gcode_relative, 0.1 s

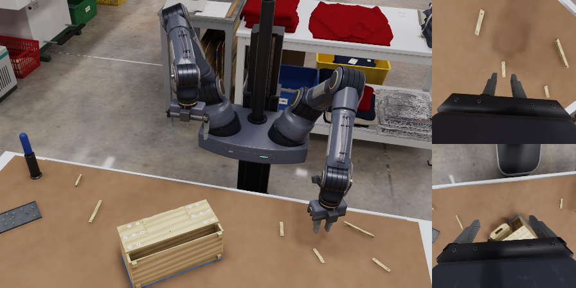R 401 -193 326, 0 0 -100, 0 100 0, 110. L 540 294 121, -1 -1 -100, -44 90 -1, 30. Base. Camera 1515 131 1186, -77 -16 -62, -21 98 2

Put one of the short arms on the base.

T2 G91 G1 X4.1 Y2.6 Z-17.6 A0.1 B0.0 C1.9 S30.0
